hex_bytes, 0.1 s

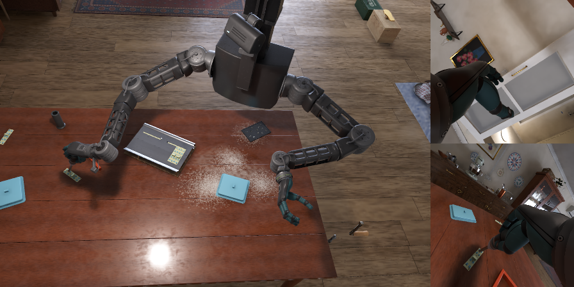R -535 1230 791, -42 89 15, -86 -45 24, 25, tips 17 28 123, 19 66 125, 5 70 124, -12 65 122. L 407 1067 488, 70 0 -71, 71 0 70, 75, tips 15 -2 125, 21 -92 126, 4 -92 125, -12 -92 122. Base. Camera 1419, 6 80 59, 100 -8 0

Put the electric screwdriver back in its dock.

800800800800800800E49800800800800800800800800800800800800800800800800800800383800800800800800800800800800800800800800800800
